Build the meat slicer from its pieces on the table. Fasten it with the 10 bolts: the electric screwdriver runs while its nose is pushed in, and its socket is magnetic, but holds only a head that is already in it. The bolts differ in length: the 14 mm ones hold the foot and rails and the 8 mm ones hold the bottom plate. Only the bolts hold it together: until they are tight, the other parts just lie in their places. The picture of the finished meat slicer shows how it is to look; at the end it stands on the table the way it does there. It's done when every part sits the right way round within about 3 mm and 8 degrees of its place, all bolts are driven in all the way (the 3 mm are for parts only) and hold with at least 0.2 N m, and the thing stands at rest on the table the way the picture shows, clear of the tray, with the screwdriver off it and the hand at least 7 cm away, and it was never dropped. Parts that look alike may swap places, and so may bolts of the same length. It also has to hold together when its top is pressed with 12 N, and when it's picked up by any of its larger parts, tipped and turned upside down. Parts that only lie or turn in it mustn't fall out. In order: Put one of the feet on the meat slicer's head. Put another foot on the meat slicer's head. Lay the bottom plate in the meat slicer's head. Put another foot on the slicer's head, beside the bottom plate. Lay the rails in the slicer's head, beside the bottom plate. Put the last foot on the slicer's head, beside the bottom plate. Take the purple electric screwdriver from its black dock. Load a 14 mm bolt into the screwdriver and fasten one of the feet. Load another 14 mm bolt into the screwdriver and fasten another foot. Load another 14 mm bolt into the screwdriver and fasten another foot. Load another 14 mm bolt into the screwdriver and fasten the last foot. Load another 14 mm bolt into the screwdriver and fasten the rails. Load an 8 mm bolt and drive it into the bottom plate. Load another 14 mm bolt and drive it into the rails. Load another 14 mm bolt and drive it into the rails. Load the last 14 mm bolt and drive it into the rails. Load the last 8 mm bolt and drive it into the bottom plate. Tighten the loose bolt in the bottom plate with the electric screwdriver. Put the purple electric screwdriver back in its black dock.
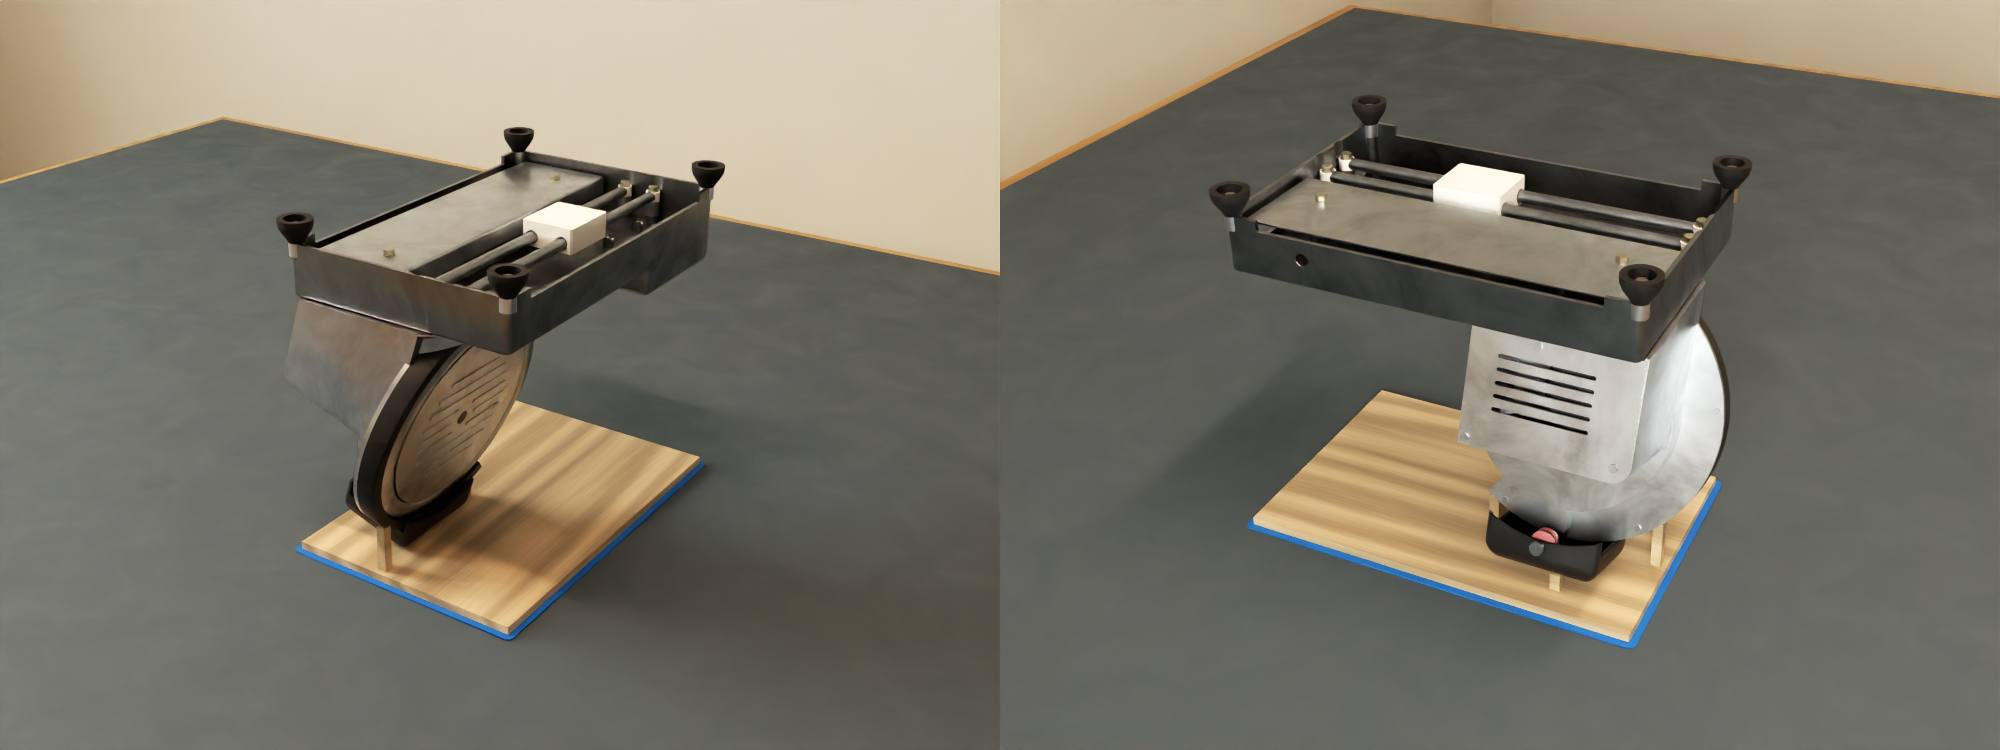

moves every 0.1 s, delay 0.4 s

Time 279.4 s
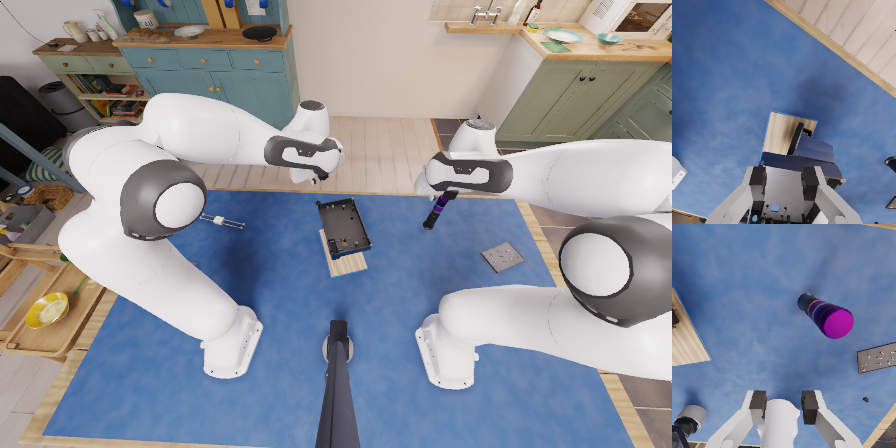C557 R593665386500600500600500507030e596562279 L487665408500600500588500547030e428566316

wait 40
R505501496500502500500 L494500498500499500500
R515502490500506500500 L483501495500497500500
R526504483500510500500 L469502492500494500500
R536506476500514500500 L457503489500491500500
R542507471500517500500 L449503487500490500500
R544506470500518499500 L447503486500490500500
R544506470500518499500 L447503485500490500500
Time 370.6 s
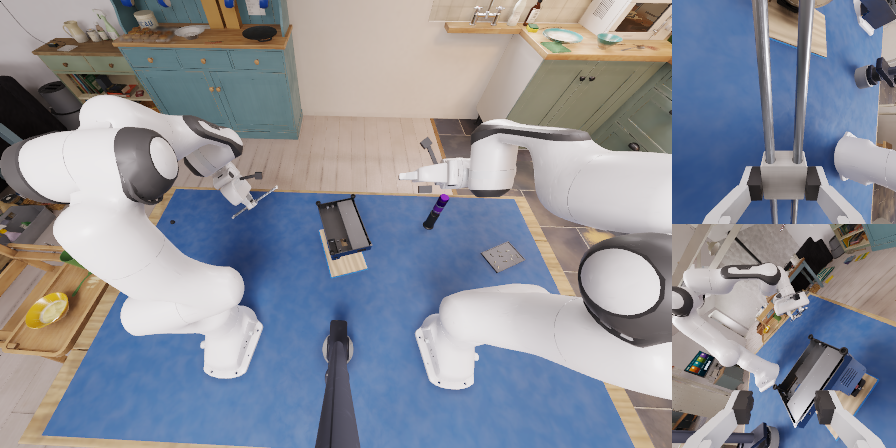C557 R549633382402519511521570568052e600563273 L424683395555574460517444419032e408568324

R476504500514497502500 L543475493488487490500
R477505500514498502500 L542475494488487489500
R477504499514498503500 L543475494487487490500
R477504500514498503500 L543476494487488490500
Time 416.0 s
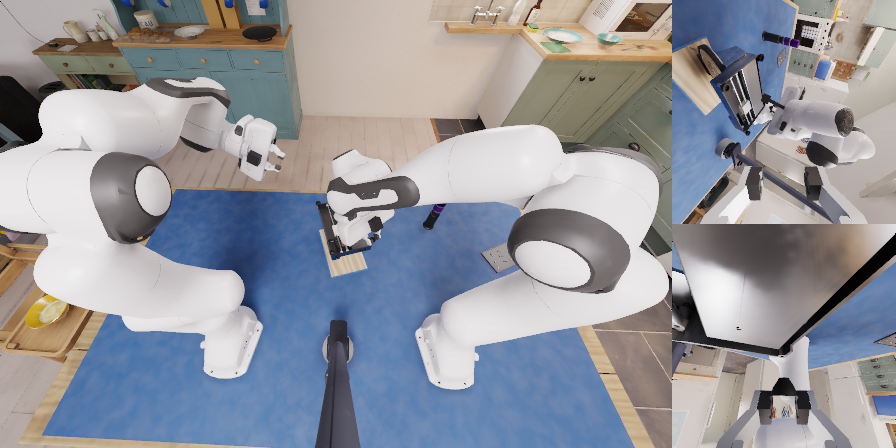C557 R534672347537579452579500562019e581564296 L459633397589535472540409515034e415563305

hold
Le494500500
hold
hold
hold
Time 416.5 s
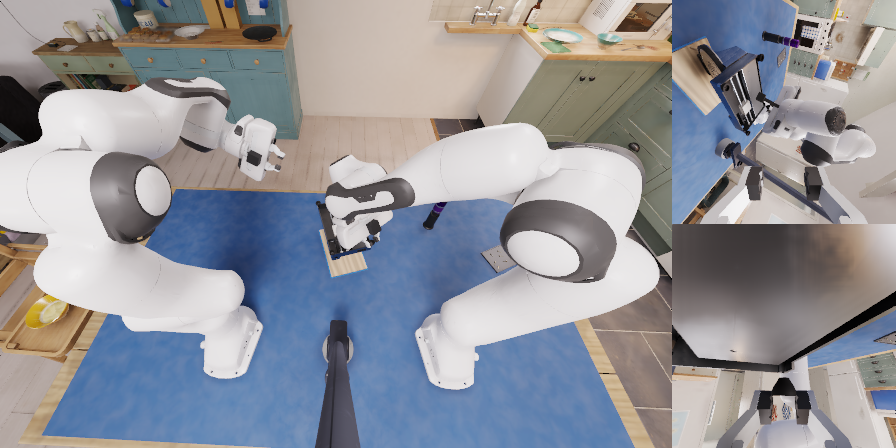C557 R533674347539578452579499562019e580564300 L459633397590535472540409515034e415563305

hold
hold
hold
hold
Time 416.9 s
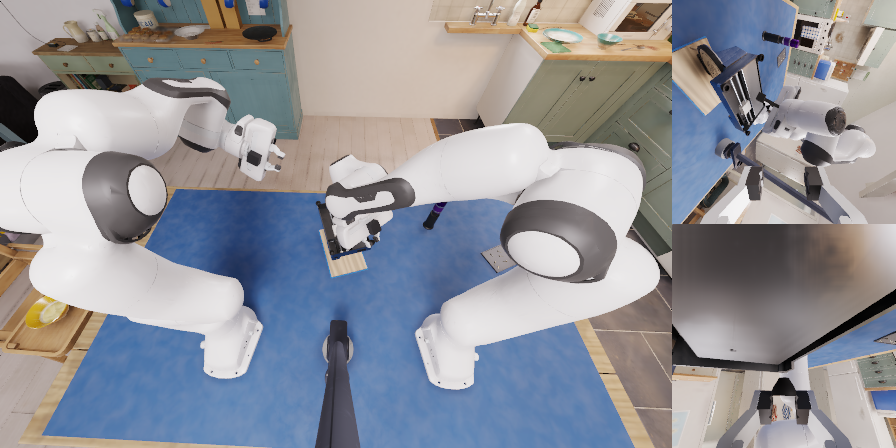C557 R533674347539579452579499562019e580564300 L459633398590535472540409515034e414563305

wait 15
R500501500
R500503499
R500504499
hold
R500501500
hold
hold
hold
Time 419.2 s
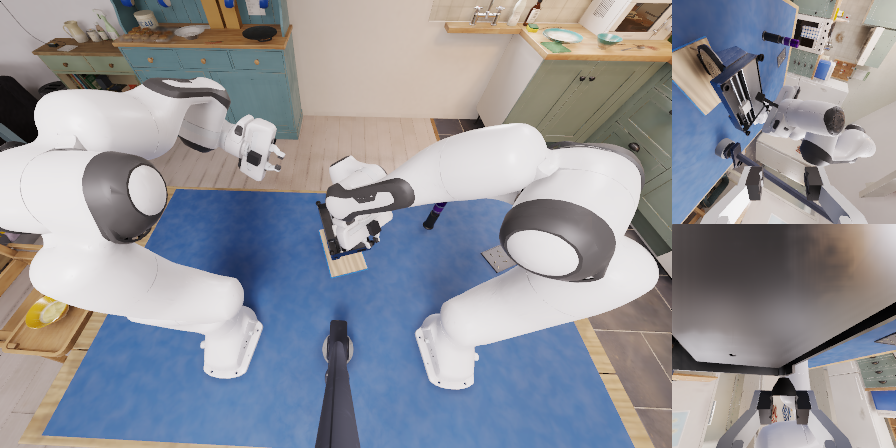C557 R533675346539579452579499562019e580565300 L459633397590535472540409515034e414563305

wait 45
R500500500500500500514
R500500500500500500511
hold
hold
R500498500500500500532
R500491500500500501500
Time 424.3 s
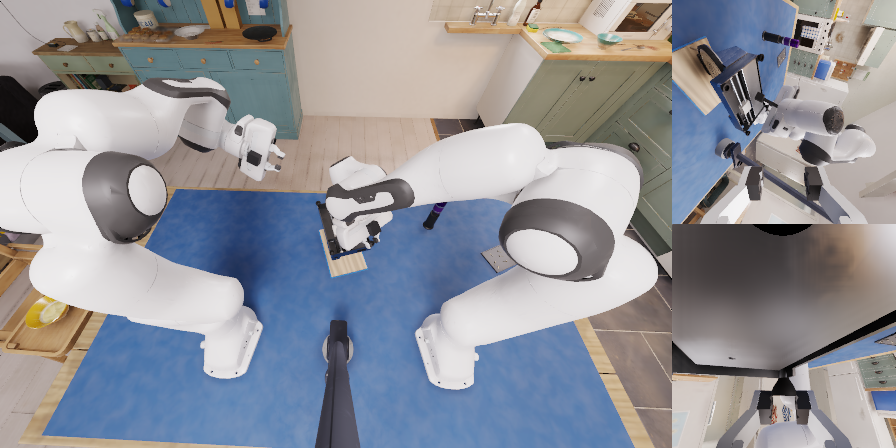C557 R533676346539579452579499562024e580565300 L459633397590535472540409515034e414563305

R501483502501499503500
R507479506502497508500
R514480510503496513500
R522484515504495517500
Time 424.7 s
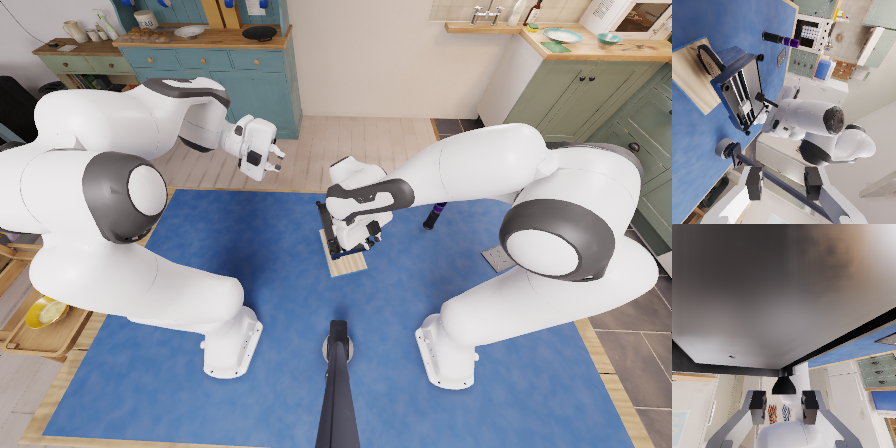C557 R533675346539579452579499562032e580565300 L459633397590535472540409515034e414563305

R528489519505495518500
R531494520505495519500
R530496520505495519500
R530498521505495518500
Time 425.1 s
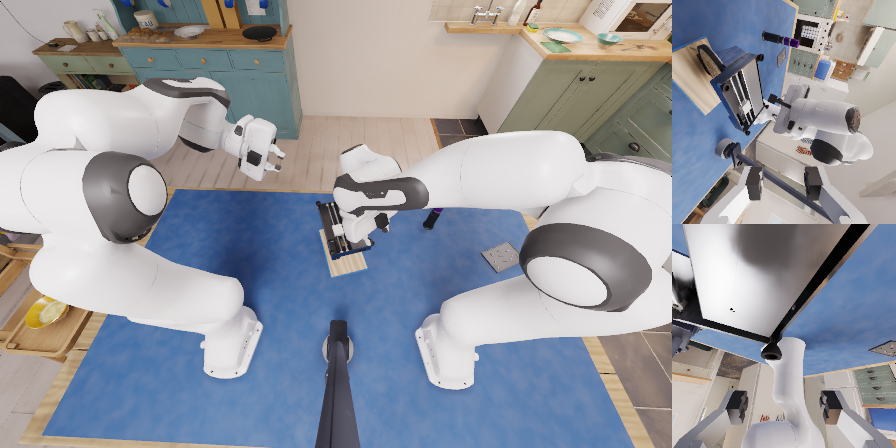C557 R537667349530585456575508566062e583563291 L459633397590534472540409515034e414563305

R530499521505495518500
R531501520505494518500
R531501520505495519500
R531502520505495519500
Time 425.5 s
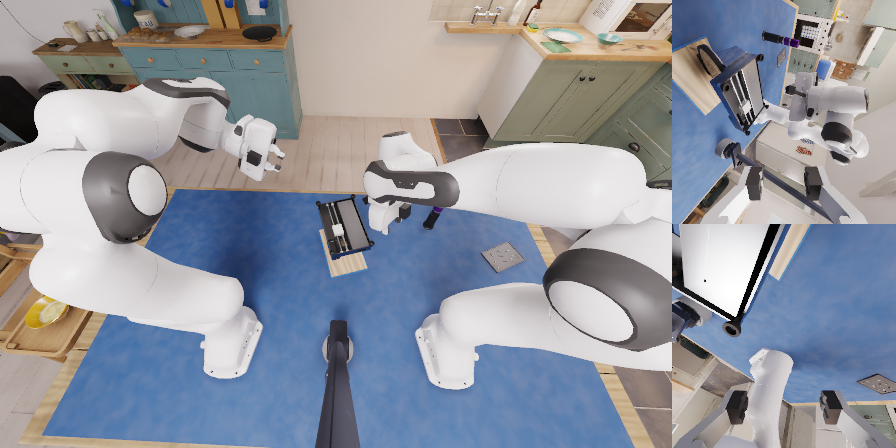C557 R550665357508593463565523572062e588562279 L459633397590534472540409515034e414563305

R530501521505495518500
R530502521505495518500
R530502521505495518500
R531502520505495518500
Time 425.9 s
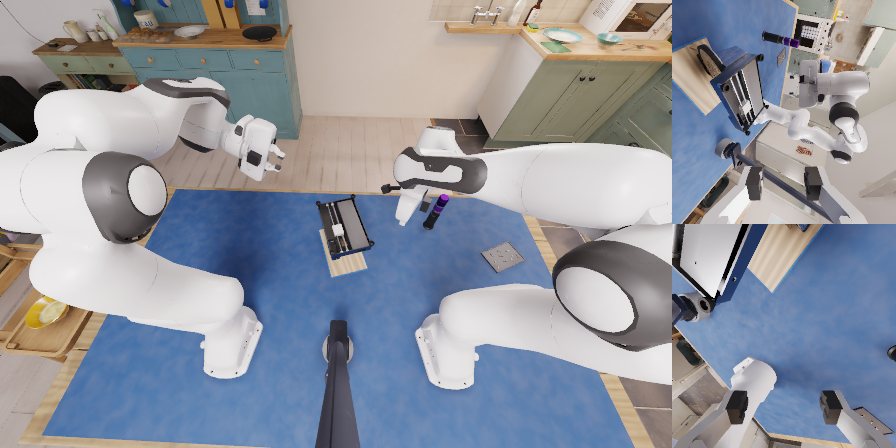C557 R562665366485594469551534579062e592562276 L459633397590535472540409515034e414563305

R531502520505495518500
R531502521504495519500
R530502520504494519500
R531501520504495519500
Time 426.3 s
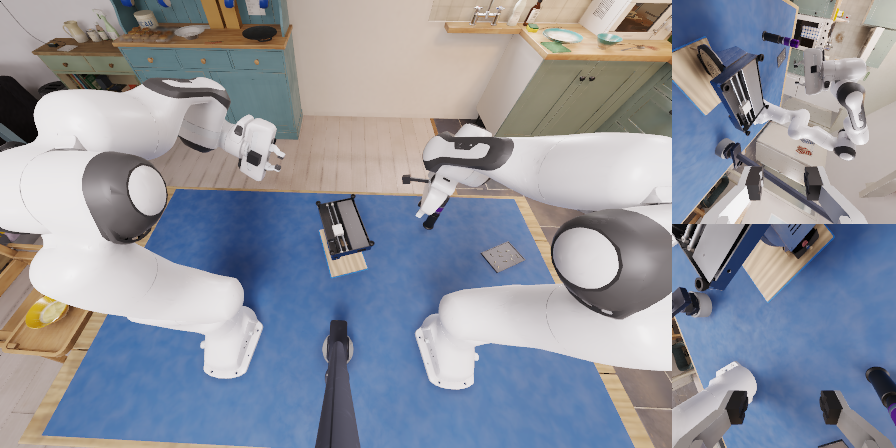C557 R575666375463589473534539585062e595562282 L459633397590535472540409515034e414563305

R531501520505495519500
R531502520504495519500
R530502520504495519500
R530504520504495519500
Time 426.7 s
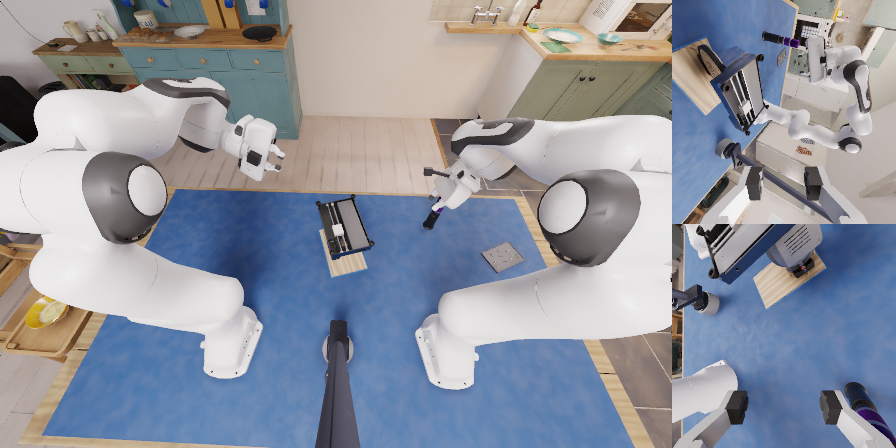C557 R588666383443578475515540590062e598562294 L459633397590535472540409515034e414563305

R530506520504495519500
R530509520504494519500
R528512519504494519500
R526517518504495519500
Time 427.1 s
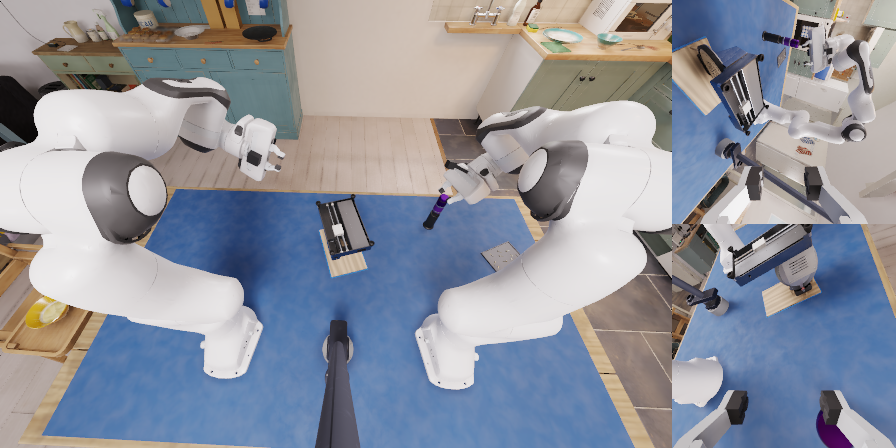C557 R600667391426562474497536593062e602566311 L459633397590535472540409515034e414563305

R522523516503495520500
R516529512503494520500
R509533508504494520500
R502535504504495520500
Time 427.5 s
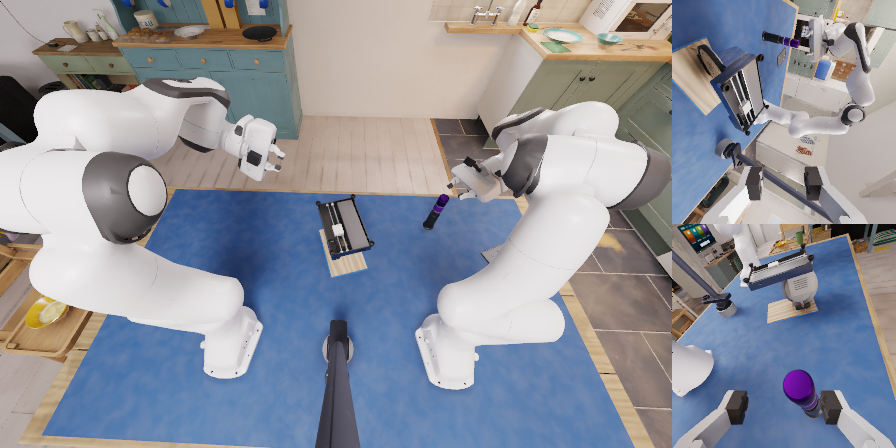C557 R613670399414542470480526594062e609577330 L459633397590535472540409515034e414563305

R497535501503495519500
R493531498503495516500
R491523496502496513500
R488512495501498508500
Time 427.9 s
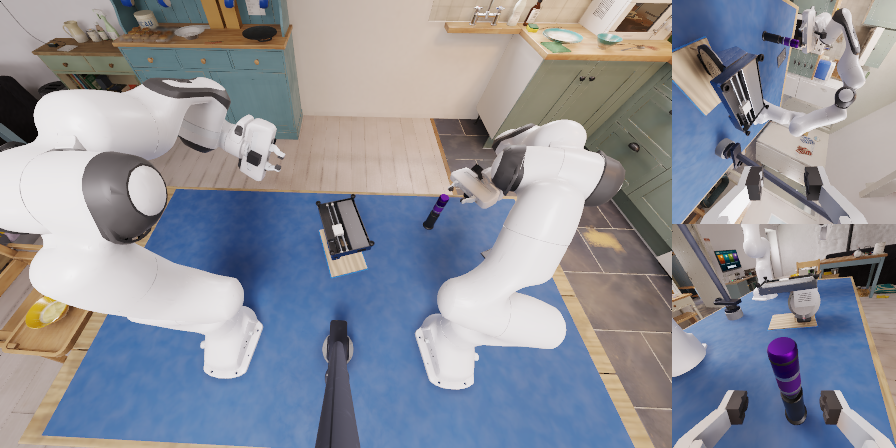C557 R619682404409520465467513593062e619595346 L459633397590535472540409515034e414563305

R487505494
R491500497
hold
R500500500
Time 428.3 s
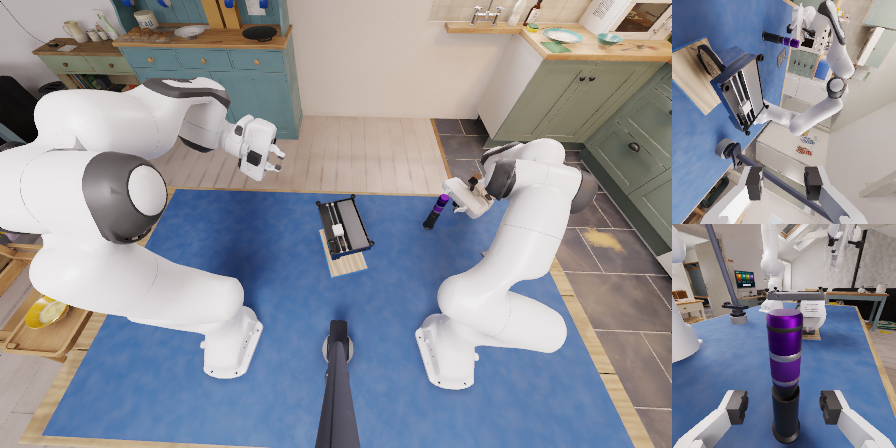C557 R616694403409501459459501591062e626611353 L459633397590535472540409515034e414563305

hold
Re514497492
hold
R501499500
hold
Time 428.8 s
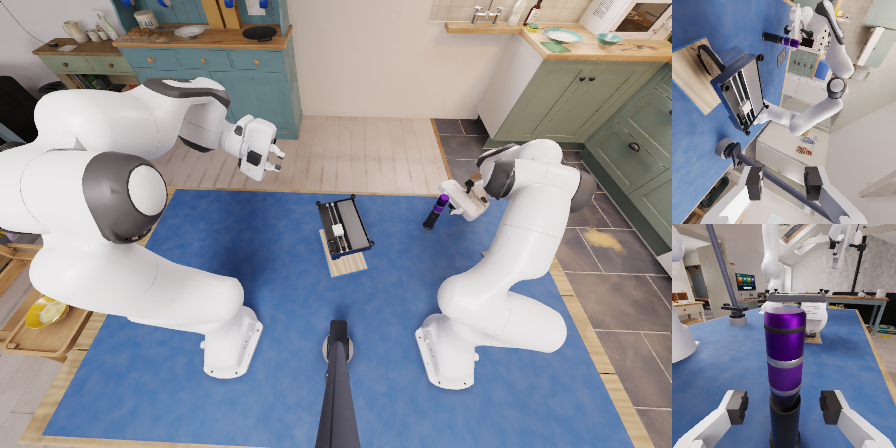C557 R613694402409500459459500591062e625611353 L459633397590535472540409515034e414563305

R500500500 L500500500
hold
R500500500
hold
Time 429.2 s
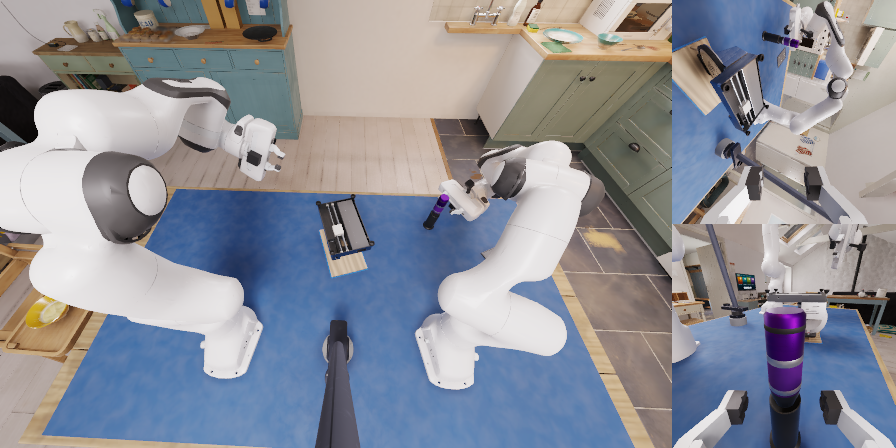C557 R613694402409501459459500591062e629611351 L459633397590535472540409515034e414563305

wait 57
R498500499
R491500496
R484500494
R481500493
R484500493
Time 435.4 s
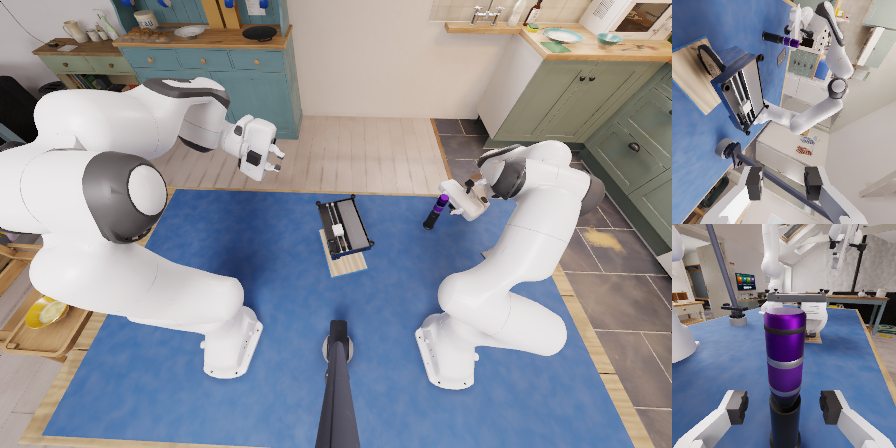C557 R613694402409501459459500591062e629610351 L459633397590535472540409515034e414563305

R489500495
R492500497500500500460
R496500498500500500460
R499500499500500500460
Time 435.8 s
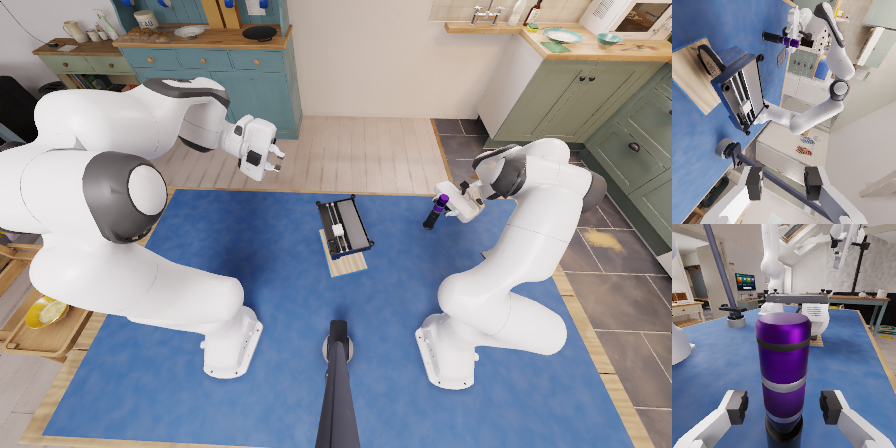C557 R607694399409500459459500591062e627607351 L459633397590535472540409515034e414563305

R501500500500500499460
R500500500500500499460
R500500500500500500490
R500500500500500500490
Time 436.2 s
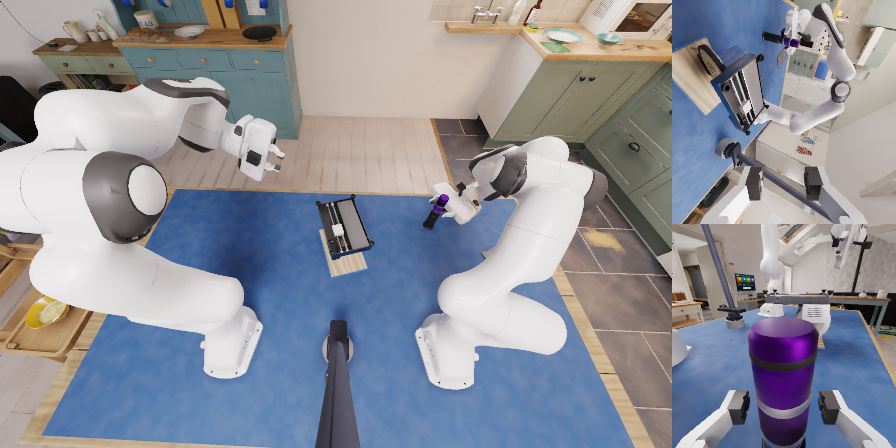C557 R604694398409500459459500591052e625605350 L459633397590535472540409515034e414563305

R500500500500500500490
hold
hold
hold
hold
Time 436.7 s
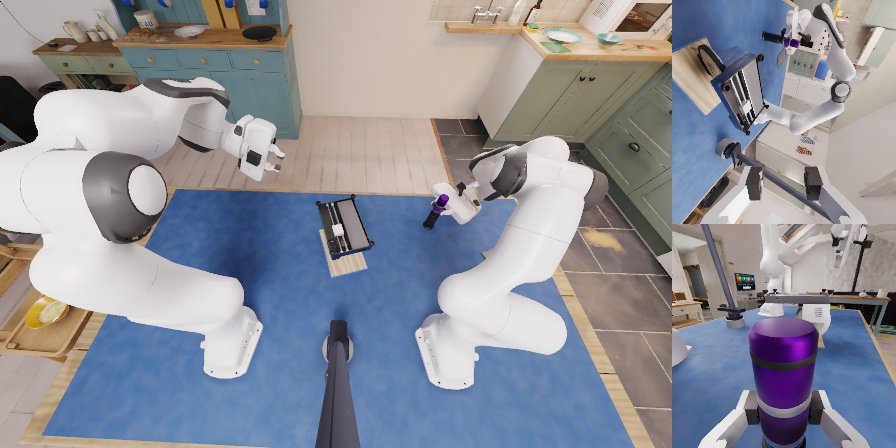C557 R604694398409501459459500591037e625605350 L459633397590535472540409515034e414563305

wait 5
Re521500489
hold
hold
R499500500 L500500500
hold
R500500500
hold
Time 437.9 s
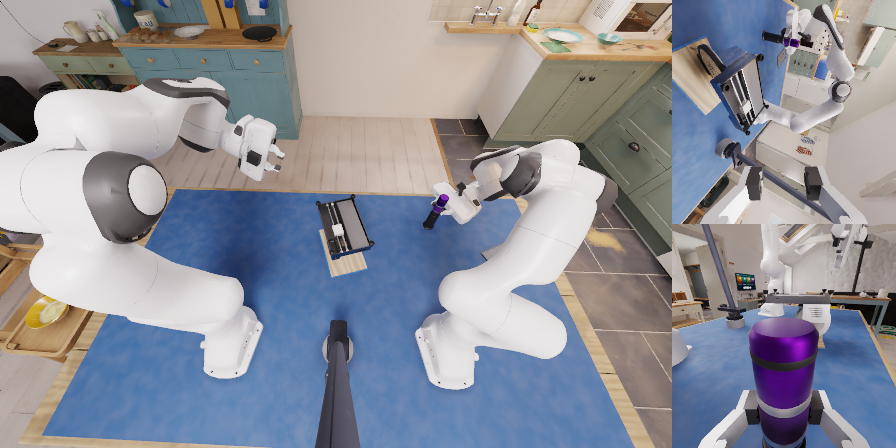C557 R604694398409500459459500591037e630605348 L459633397590535472540409515034e413563305

L500500500
hold
hold
hold
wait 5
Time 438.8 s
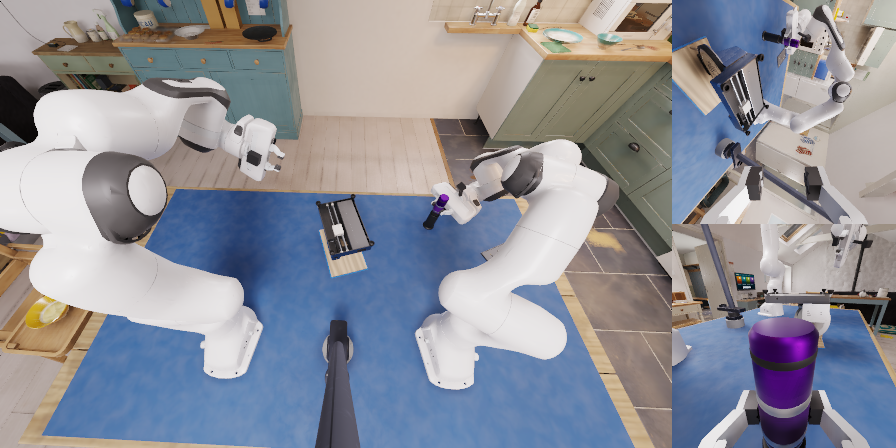C557 R604694398409501459459500591037e630605347 L459633397590535472540409515034e414563305

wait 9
R500492500
R500480500
R500466500
R500457500
R500453500
R500452501
R492454499500502500500
R479457496500503501500
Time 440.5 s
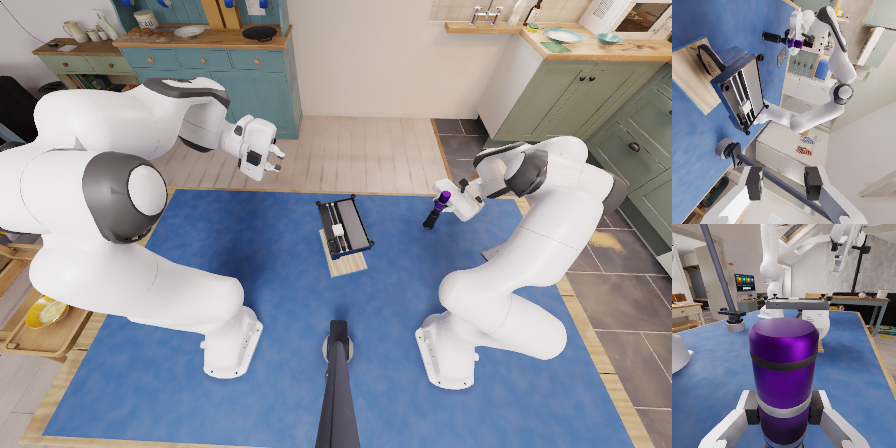C557 R604687398409501459459501591037e629600345 L459633397590535472540409515034e414563305

R464462494500504501500
R456468493500504500500
R452472492500505500500
R451476491501505500500
